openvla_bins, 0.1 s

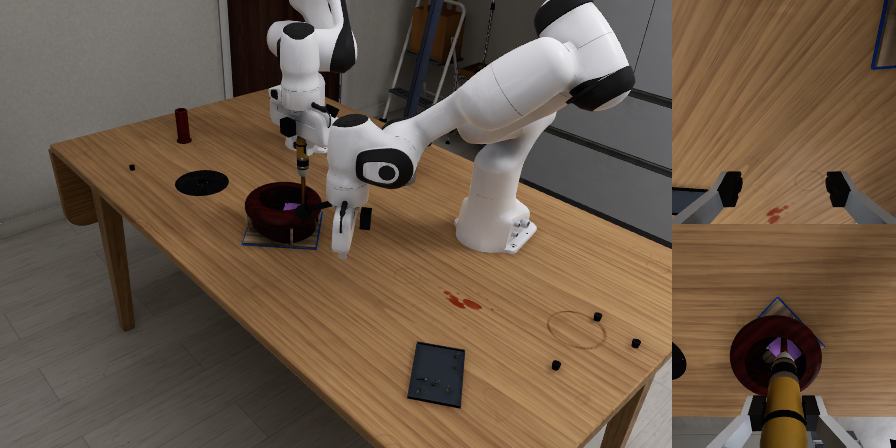R -81 -187 1497, 0 84 55, 66 41 -63, 30. L 20 38 1344, -3 85 53, 14 -52 84, 71. Camera 859, 3 -85 -53

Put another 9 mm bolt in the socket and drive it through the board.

128 127 127 128 128 128 0 128 128 128 128 128 128 225
